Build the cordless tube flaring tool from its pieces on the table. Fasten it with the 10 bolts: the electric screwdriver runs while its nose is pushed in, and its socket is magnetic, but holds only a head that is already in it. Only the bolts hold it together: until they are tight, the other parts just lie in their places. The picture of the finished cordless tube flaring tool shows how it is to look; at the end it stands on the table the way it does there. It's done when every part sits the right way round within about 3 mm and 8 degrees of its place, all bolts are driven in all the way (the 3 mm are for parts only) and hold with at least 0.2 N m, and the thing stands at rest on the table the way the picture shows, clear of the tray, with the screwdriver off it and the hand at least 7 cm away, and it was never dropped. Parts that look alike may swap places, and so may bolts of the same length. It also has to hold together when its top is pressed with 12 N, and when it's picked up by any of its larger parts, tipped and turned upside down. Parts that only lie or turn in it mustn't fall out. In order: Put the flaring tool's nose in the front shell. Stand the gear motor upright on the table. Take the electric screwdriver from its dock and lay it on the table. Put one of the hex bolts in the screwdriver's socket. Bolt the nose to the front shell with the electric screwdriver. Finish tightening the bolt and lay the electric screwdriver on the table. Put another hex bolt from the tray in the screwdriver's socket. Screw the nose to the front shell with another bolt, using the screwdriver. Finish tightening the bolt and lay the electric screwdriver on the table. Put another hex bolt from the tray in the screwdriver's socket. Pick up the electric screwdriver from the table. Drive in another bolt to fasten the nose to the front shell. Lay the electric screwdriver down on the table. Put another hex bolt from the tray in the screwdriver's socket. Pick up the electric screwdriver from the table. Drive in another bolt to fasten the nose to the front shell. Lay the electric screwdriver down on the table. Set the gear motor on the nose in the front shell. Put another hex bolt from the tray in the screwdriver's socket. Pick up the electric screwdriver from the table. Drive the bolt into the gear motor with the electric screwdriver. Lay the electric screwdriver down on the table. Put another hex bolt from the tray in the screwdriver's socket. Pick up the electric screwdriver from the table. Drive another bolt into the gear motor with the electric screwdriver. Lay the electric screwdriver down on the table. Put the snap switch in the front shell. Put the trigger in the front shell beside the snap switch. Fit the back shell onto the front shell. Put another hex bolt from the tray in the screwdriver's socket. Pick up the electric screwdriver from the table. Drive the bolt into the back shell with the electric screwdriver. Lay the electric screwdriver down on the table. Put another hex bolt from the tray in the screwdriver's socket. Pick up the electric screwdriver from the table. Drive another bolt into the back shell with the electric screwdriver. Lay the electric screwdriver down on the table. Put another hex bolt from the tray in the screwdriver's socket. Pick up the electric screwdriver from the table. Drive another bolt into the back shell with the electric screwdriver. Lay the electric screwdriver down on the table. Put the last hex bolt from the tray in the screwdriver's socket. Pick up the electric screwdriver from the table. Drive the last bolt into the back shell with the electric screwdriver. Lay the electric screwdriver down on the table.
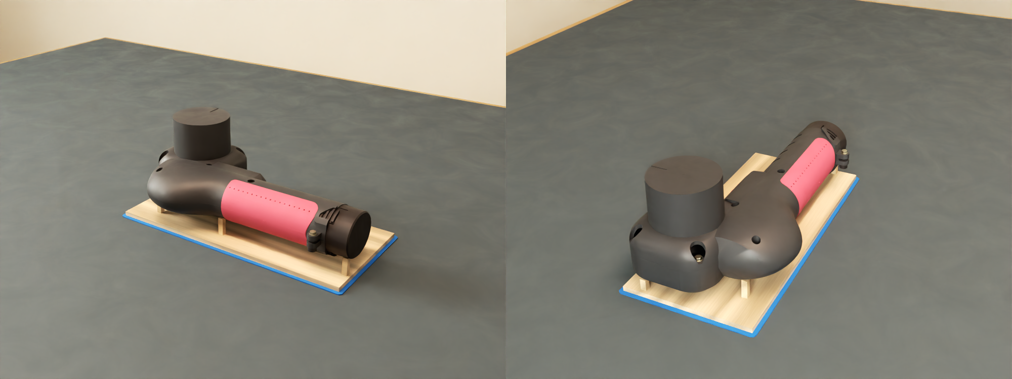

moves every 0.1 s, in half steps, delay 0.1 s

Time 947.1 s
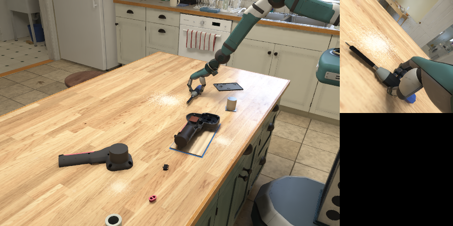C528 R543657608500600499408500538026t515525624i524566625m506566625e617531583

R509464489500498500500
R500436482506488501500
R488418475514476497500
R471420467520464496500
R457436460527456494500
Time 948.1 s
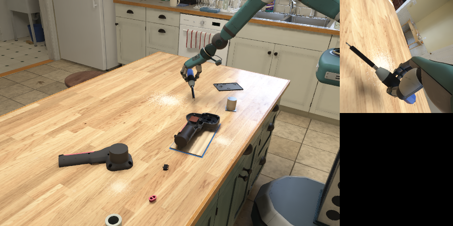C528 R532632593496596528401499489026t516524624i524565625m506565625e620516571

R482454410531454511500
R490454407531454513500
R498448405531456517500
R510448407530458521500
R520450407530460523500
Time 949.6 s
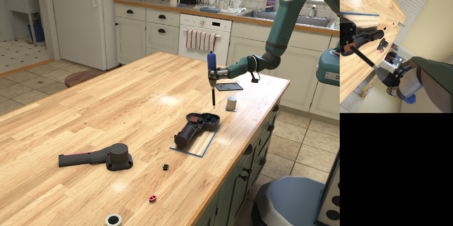C528 R551600531411516542457498410026t516524624i524565625m506565625e629502539

R530534477507492515500
R517532485
R509522495
R504510498
Rt501529490
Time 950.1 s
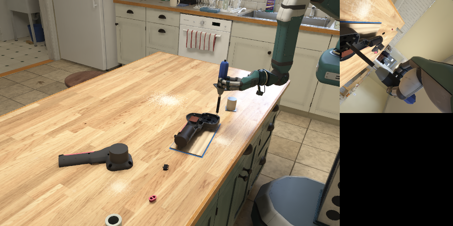C528 R559607525407501537463499407026t516524624i524565625m506565625e621514533

hold
hold
hold
hold
hold
hold
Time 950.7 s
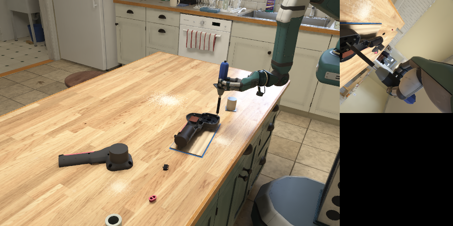C528 R559607525407502537463499407026t516524624i524565625m506565625e621514533

hold
hold
Rm500487494
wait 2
Rt500529490m499487495
hold
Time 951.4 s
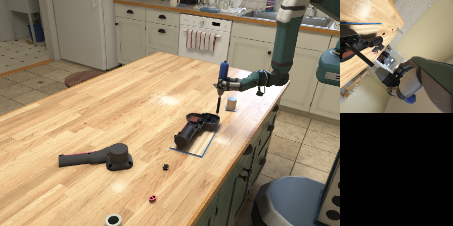C528 R559607525407502537463499407026t516524624i524565625m507565625e621514533

hold
hold
Rt502528490
hold
hold
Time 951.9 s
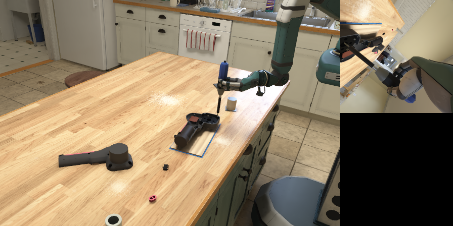C528 R559607525407502537463499407026t515524624i524565625m506566625e621514533

hold
hold
hold
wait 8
R498508500
R496522500
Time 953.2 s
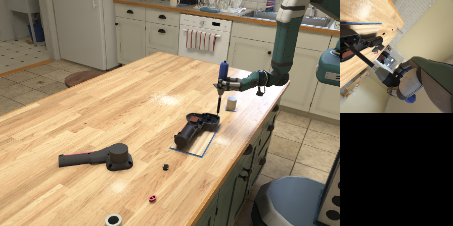C528 R559607525407502537463499407026t515524624i524565625m506566625e621514533

R496524500
hold
hold
hold
hold
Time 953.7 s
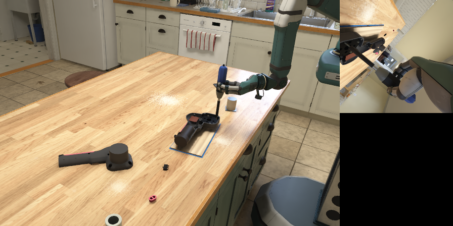C528 R559611525407502537463499407026t515524624i524565625m506566625e619518533

hold
hold
hold
hold
hold
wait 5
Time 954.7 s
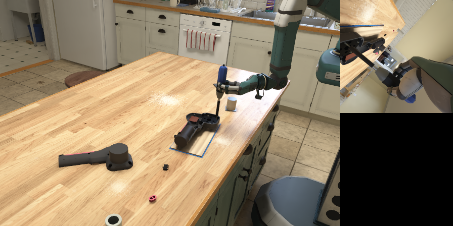C528 R559611525407502537463499407026t515524624i524565625m506566625e620518533

Rt502528490
hold
R502498498
R502500496
R502502496
R502506498500500500500
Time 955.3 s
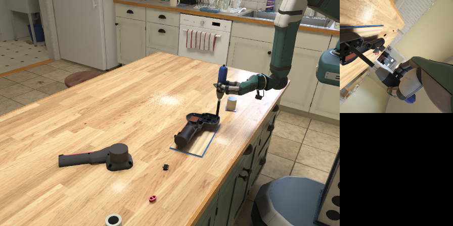C528 R559611524407502537463499407026t516524624i524565625m506566625e620518532

R502506500
R500504500
R500504500t503528491m500486494
hold
hold
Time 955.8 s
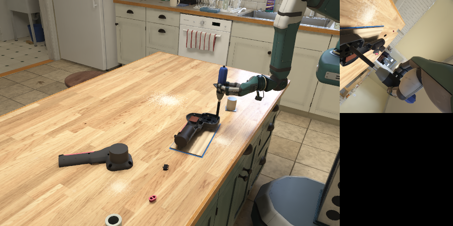C528 R559612524407501537463498407026t515524624i524565625m507566625e619519532

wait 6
R500500500
R502494500
R502490500
R502490500
R500492500
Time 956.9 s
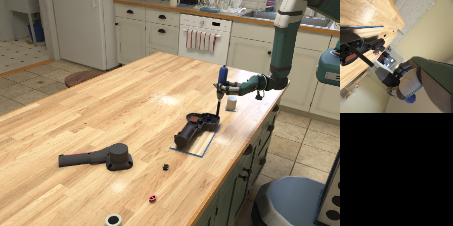C528 R559611524407502536464499407026t516524624i524565625m507565625e620518532

hold
hold
hold
hold
hold
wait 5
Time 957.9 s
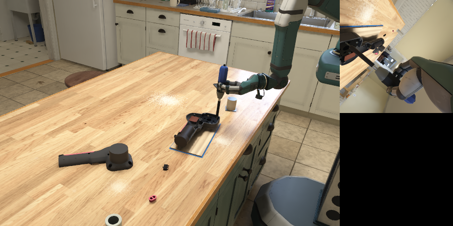C528 R559610524407502536463499407026t517524624i524565625m507565625e620517532

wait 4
R502500502
R504502504
R503504506
R502506504
R500508502
R500506500
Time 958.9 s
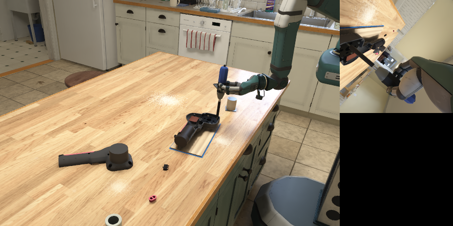C528 R560612525407502537463499407026t517524624i524565625m507565625e619518533

R500502500
R500500500
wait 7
Rt502530489i497483494m498486494
R502506500t502532489i497482494m498485494
R502512500
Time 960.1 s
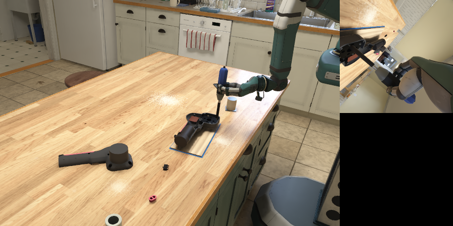C528 R559613525407502537463499407026t517524624i524565625m507565625e619519532

R502514500t502532488
R500510500
R500508500
R500508500
Rm500485493
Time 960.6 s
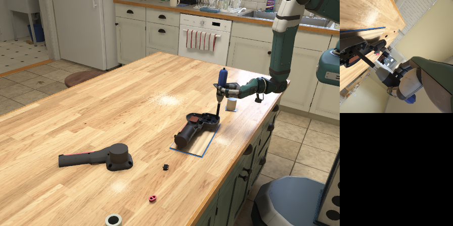C528 R559615525407501537463498407026t515524624i524565625m506566625e618522532

hold
R502506500
hold
R502508500t504532488
hold
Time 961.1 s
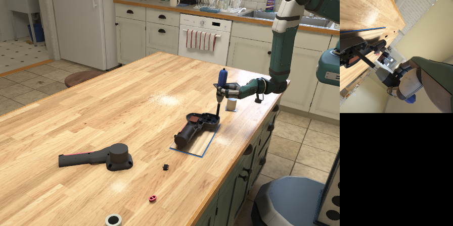C528 R559615524407501537463498407026t515524624i524565625m507565625e617522532

R502508502
hold
hold
hold
hold
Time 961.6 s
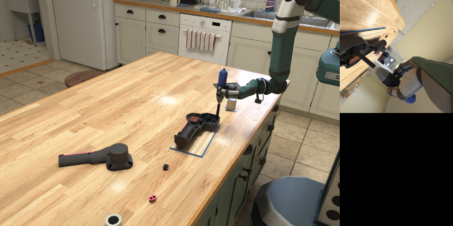C528 R559615525407501537463498407026t515524624i524565625m507565625e617523532

Rt505532488
hold
hold
hold
hold
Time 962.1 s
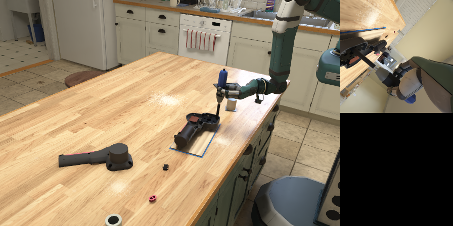C528 R559616525407501537463498407026t516524624i524565625m507565625e617523532

R502508502
hold
hold
hold
hold
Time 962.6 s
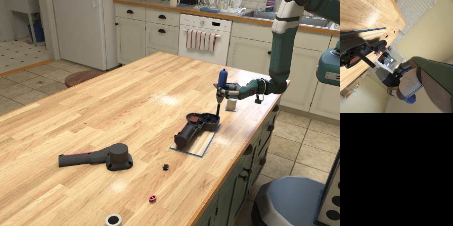C528 R560616525407501537463498407026t516524624i524565625m507565625e617523532

hold
hold
hold
hold
hold
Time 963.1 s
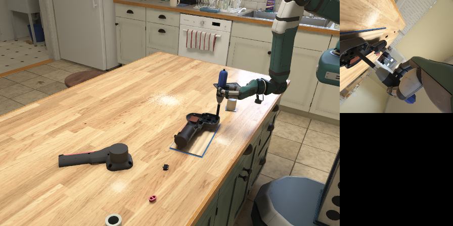C528 R560616525407501537463498407026t516524624i524565625m507565625e617523532

hold
hold
Rt505532488
hold
hold
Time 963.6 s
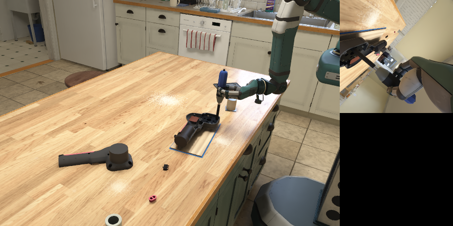C528 R560616525407501537463498407026t516524624i524565625m507565625e617523532

hold
R500508500
R500510500
R502510502
R502510502
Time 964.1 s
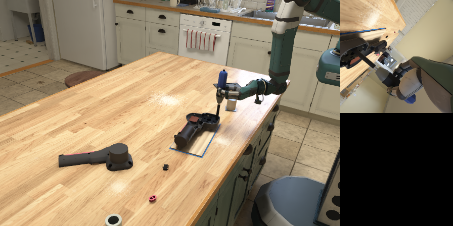C528 R559616525407501537463498407026t516524624i524565625m507565625e617524532

hold
hold
hold
hold
hold
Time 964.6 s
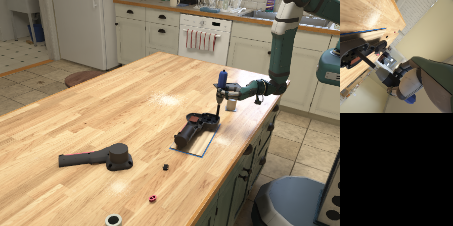C528 R559617525407501537463498407026t516524624i524565625m507565625e617524532

hold
hold
Rt506533488m498486494
Ri497484494m498488495
Rm499486495
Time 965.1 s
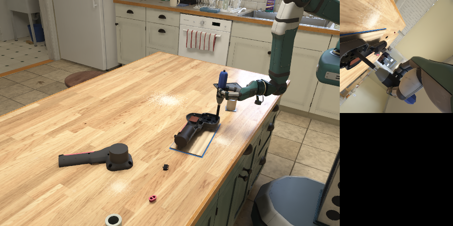C528 R560617524407501537463498407026t515523624i524564625m506565624e617524532

hold
hold
Rm499486494
hold
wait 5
R502498500
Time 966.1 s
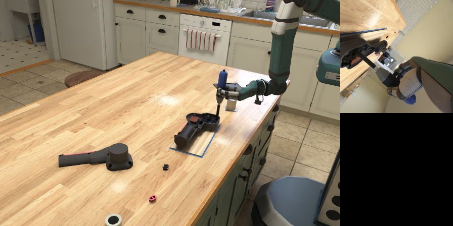C528 R560617525407501537463498407026t515523624i523565625m506565625e617524532

R500492500
R500492502
R500494502
Rt505533487
hold
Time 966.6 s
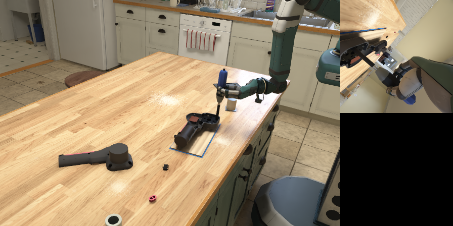C528 R559616525407502537463499407026t517524624i523565625m506565625e618522532

Rt504533488
R500498500498500502500
Rt503533488
hold
hold
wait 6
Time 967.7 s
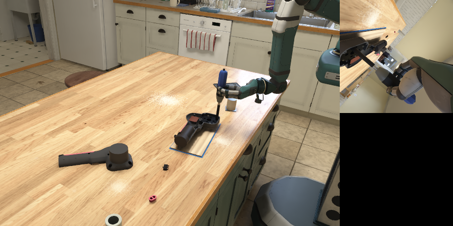C528 R559616525407502537463498407026t516524624i524565625m506565625e617522532

Rt503533488
hold
hold
hold
Ri498483494
hold
Rt502533488
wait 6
R500484500
R500460502
R487440511498504496500
R467436529495508488500
R446454543488514475500
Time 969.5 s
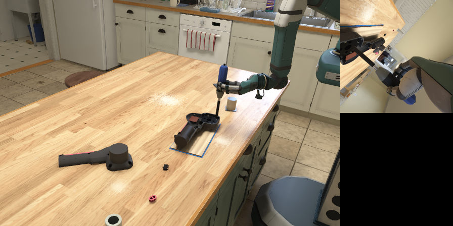C528 R558609526407503538462498407026t516524624i524565625m506565625e620516533

R431482550481516462500t502532488
R425504556476520456500
R426514560474522455500
R432520566472526457500
R439524573472528459500t501532488
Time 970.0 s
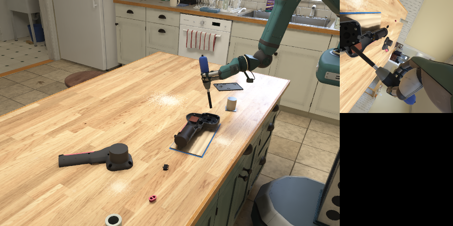C528 R542607539420537548448497415026t516524624i524565625m506565625e628502544

R447526580471532463500
R454530586471534465500
R464534589469536469500
R474536592468538473500
R483536595468540477500
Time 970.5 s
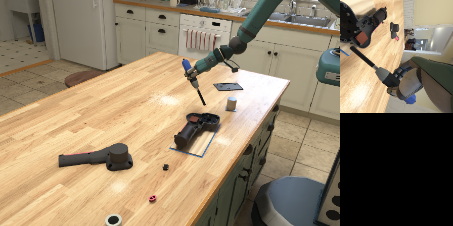C528 R529617562456574551423498437026t516524624i524565625m506565625e624506556

R491534596470542481500
R500536592469544483500
R508540587469544485500
R515542584469546489500
R521540580470546493500
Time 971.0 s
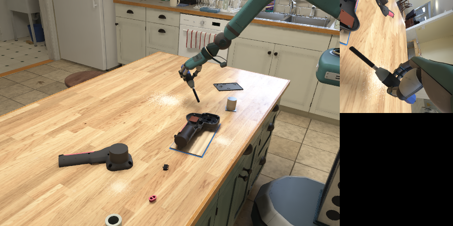C528 R529627583485591539405498468026t515524624i524565625m506565625e621513565

R527538575470548495500
R534540569470548497500
R537542562472548501500
R542544552472548503500
R538552542476542504500
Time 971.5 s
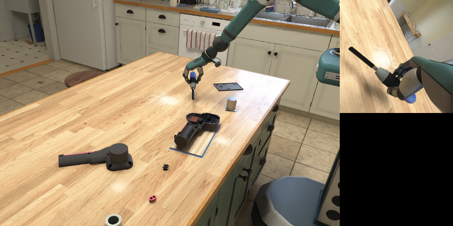C528 R537639600501599516401499510026t515524624i524565625m506565625e620519576

R529572535480534502500
R513570529488522503500
R502546518496510502500t503532488
R497520510
R497508506
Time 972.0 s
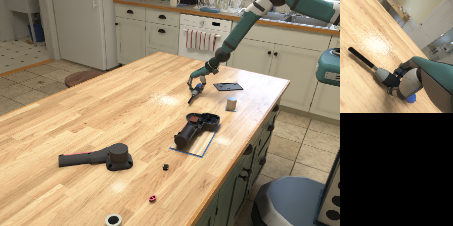C528 R542655608500600500407500536026t514524624i524565625m506565625e617530582

R500506504500502500500
Rt504532488
hold
hold
hold
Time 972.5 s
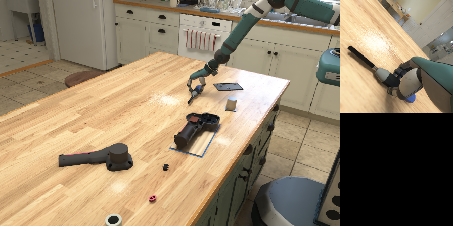C528 R542656608500600500407500537026t514524624i524565625m506566625e617531583

hold
R500500502t502520495i499490497m500491497
Rt500503500i500498500m500498500
Rt500498500i500502500m500502500
Rt500497500i500504500m500504500
R502502500t500494499i500508499m500508499
Rt500485500i500517500m500517500
Rt501488500m500514500
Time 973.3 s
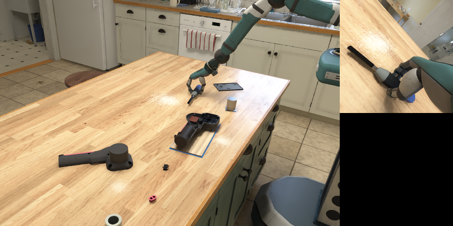C528 R542656609500600500407500537034t514520624i524569625m506570626e617532583

Rt501493500i500509500
Rt501499501m500502500
hold
Rt500501500
hold
R500488500
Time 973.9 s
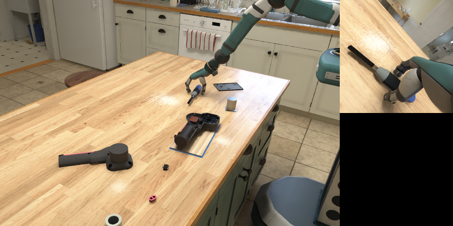C528 R542657609500600500407500537058t515510624i524583625m506583626e617532583

R500462500
R500444498
R500448498500500500500
R500466498
R500484500
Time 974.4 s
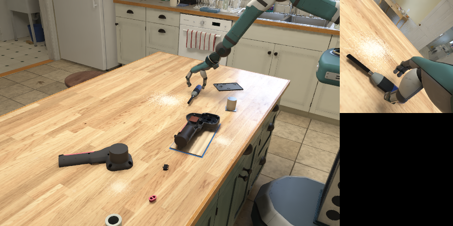C528 R542647608500600500407500537058t515510624i524583625m506583626e619524582

hold
hold
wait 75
Rt500498501i499504501m500495498
Rt500491501i497511501m499481489
Rt500484500i495516500m499463468
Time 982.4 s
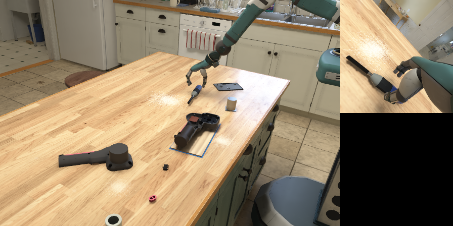C528 R542646608500600500407500537060t515507625i523588626m506576622e620523581

Rt500481499i494514499m500467460
Rt500486498i494512497m501481462
Ri496506498m501495479
hold
Rm500500497
